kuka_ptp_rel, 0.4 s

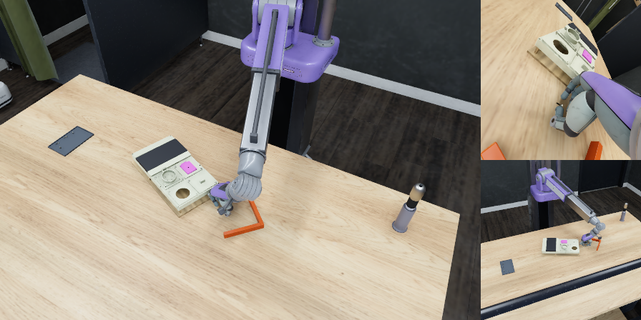R joints -20 75 271 -28 -99 130, 710 135 0, -1 0 -100, -33 -94 0, 4, tips 18 31 104, 18 64 105, 7 36 86, -8 31 79, -18 32 71. Torso joints 660. Base. Camera 1368 563 1021, -62 -34 -71, -49 87 1

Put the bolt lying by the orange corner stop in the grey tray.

PTP_REL {A1 0.05, A2 -0.32, A3 0.7, A4 -0.01, A5 0.30, A6 0.11}
GRIP(3.6)
